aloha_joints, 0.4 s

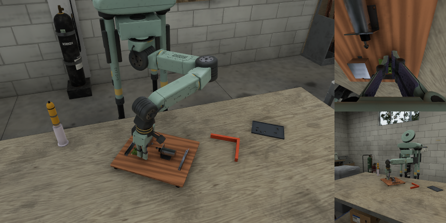R joints -43 95 92 108 77 86 -114, 663 -106 47, -14 -6 -99, 75 -66 -6, 6. Torso joints 620. Base. Camera 1392 -207 779, -78 22 -58, 28 96 -1
[-0.752, 1.666, 1.610, 1.887, 1.343, 1.507, -1.981, 0.05, 0.620, 0.000, 0.000, 0.000]

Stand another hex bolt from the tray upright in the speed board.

[-0.751, 1.664, 1.615, 1.887, 1.347, 1.505, -1.981, 0.00, 0.620, 0.000, 0.000, 0.000]
